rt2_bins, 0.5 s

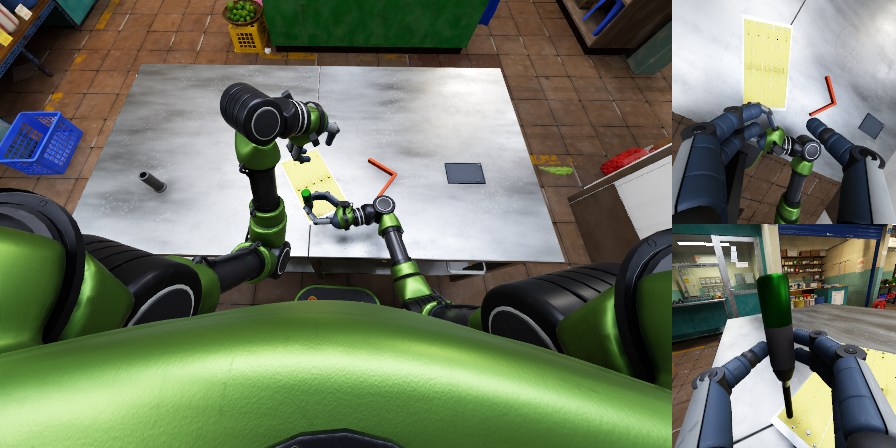R 423 105 888, 34 94 3, 94 -34 -1, 23, tips 0 -24 145, 12 16 146, -12 17 146. L 475 75 1097, 30 -7 -95, 47 -85 21, 49, tips 0 34 146, 12 -32 146, -12 -33 147. Base. Camera 89 3 1577, 36 2 -93, 6 -100 0

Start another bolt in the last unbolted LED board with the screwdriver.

0 130 125 131 130 128 128 239 128 128 128 128 128 128 128 128 128 128 128 128 128 128 128 156 128 128 128 128 128 128 128 128 128 128 128 128
